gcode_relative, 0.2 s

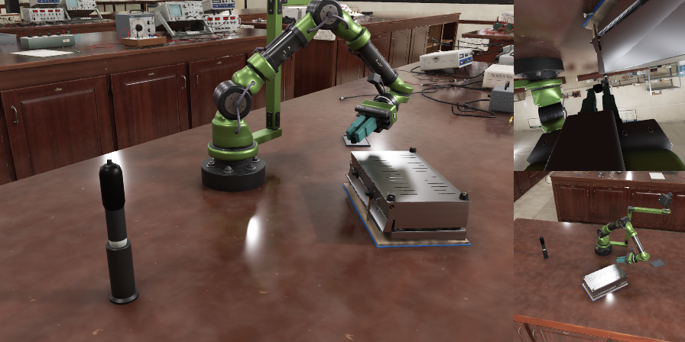R 260 171 134, -12 -92 -38, 99 -13 0, 15. Camera 789 -906 479, -58 74 -35, 79 62 0

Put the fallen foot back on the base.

G91 G1 X6.3 Y-6.4 Z9.4 A-7.4 B0.7 C3.3 S12.6
